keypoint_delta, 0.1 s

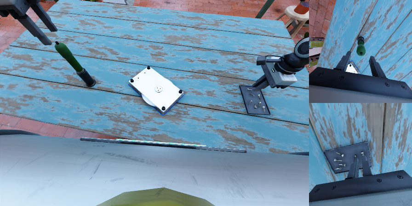R 458 429 287, 0 100 0, 6 0 100, 11. L -318 216 337, 0 100 0, -11 0 99, 54. Base. Head 4 64. Camera 1230, 0 90 44, 100 0 0

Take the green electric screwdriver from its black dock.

R501498490495500501504500500 L500500500 B500500500
